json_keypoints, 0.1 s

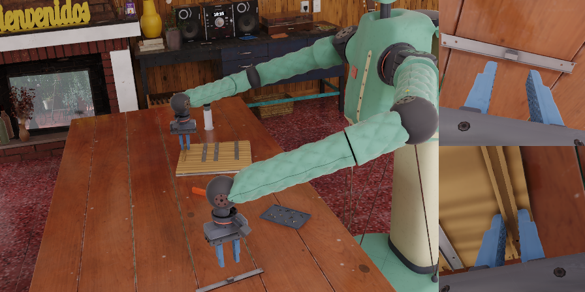R 828 -314 793, 0 -1 -100, 98 -22 0, 15. L 825 622 837, 0 0 -100, 98 20 0, 34. Camera 1000 1741 1659, -14 -91 -39, -98 19 -8
{"right": {"points": [828.3, -313.0, 913.1, 810.7, -310.7, 793.1, 845.1, -318.3, 793.1]}, "left": {"points": [825.0, 622.3, 957.5, 851.5, 627.9, 837.5, 798.4, 616.9, 837.5]}}

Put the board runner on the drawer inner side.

{"right": {"points": [828.5, -312.9, 912.7, 813.8, -310.8, 792.8, 842.2, -317.0, 792.7]}, "left": {"points": [825.0, 622.4, 957.3, 851.5, 628.0, 837.3, 798.4, 617.0, 837.4]}}
